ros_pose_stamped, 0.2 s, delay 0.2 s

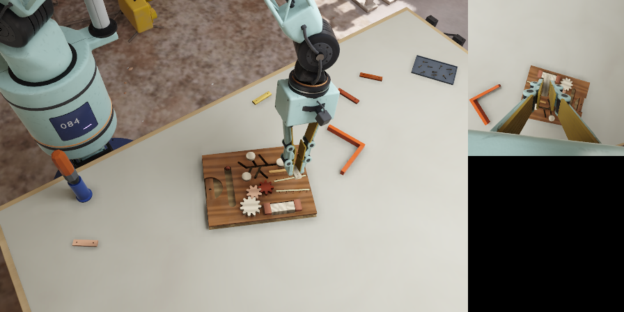R 692 427 193, 18 -16 -97, -31 -95 10, 17. Base. Camera 1094 -7 1103, -47 29 -83, 54 84 -1
pose: {position: {x: 0.6921, y: 0.4268, z: 0.1929}, orientation: {x: 0.981, y: -0.149, z: 0.103, w: 0.066}}
gripper: {position: 0.0168}
base: {forward: 0.0000, left: 0.0000, turn_left: 0.000}

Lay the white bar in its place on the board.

pose: {position: {x: 0.6669, y: 0.4365, z: 0.1113}, orientation: {x: 0.976, y: -0.218, z: 0.013, w: 0.005}}
gripper: {position: 0.0000}
base: {forward: -0.0001, left: 0.0000, turn_left: 0.000}
